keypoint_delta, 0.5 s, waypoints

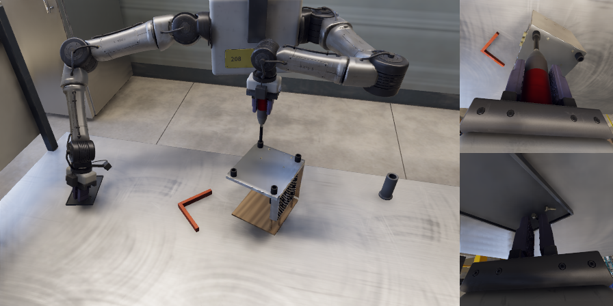R -533 936 893, -18 94 -29, 86 0 -51, 12. L 99 618 965, 0 100 0, 95 0 -30, 34. Base. Camera 960, 0 64 77, 100 1 0

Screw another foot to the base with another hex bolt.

R501505501 L499502499468501511532500490
